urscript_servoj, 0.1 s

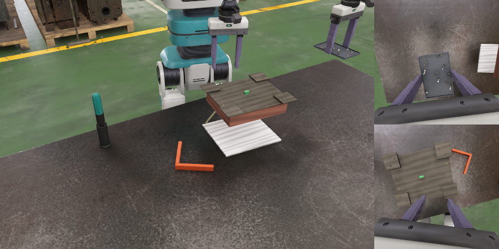R joints 109 12 -102 85 -71 84 81, 463 -12 272, 0 1 -100, -18 -98 -1, 70. L joints 108 75 -98 93 -85 99 37, 431 465 277, 0 0 -100, 32 -95 0, 96. Torso joints 392. Base. Camera 1489 -397 802, -78 18 -59, 23 97 0
servoj([1.9051, 0.2157, -1.7752, 1.4913, -1.2360, 1.4633, 1.4094]) # right
rq_move(115) # right
servoj([1.8906, 1.3170, -1.7099, 1.6260, -1.4823, 1.7338, 0.6377]) # left
rq_move(64) # left
set_torso([0.392])
set_base([0.000, 0.000, 0.0000])

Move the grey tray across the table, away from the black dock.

servoj([1.8964, 0.1398, -1.7630, 1.4269, -1.2323, 1.4779, 1.3718]) # right
servoj([1.9058, 1.4087, -1.6932, 1.6689, -1.4979, 1.7702, 0.6434]) # left
rq_move(84) # left
set_base([0.000, 0.000, -0.0110])
